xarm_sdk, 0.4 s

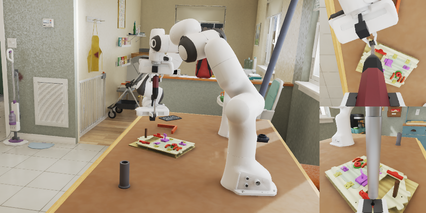R 520 -186 129, -34 93 -10, 94 34 0, 2. L 518 -174 347, 0 -1 -100, -100 0 0, 34. Camera 208 1623 590, 15 -96 -22, -99 -16 4
right.set_servo_cartesian([520.5, -186.2, 129.0, -179.2, -84.5, 109.3])
right.set_gripper_position(18)
left.set_servo_cartesian([517.7, -174.3, 347.4, -179.9, -0.3, -89.9])
left.set_gripper_position(363)

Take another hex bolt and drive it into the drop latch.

right.set_servo_cartesian([520.2, -186.1, 129.1, -179.3, -84.5, 109.4])
right.set_gripper_position(0)
left.set_servo_cartesian([517.7, -174.5, 344.9, -179.9, -0.3, -89.9])
left.set_gripper_position(0)
